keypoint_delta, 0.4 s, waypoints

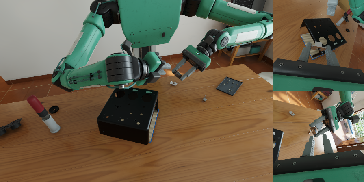R 78 316 457, 68 44 58, 58 -81 -6, 22. L 147 383 511, -77 49 -41, -58 -26 77, 39. Camera 624, -5 67 74, 100 8 0

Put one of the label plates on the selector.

R512527488516469509504463506 L502487488491453482475457498
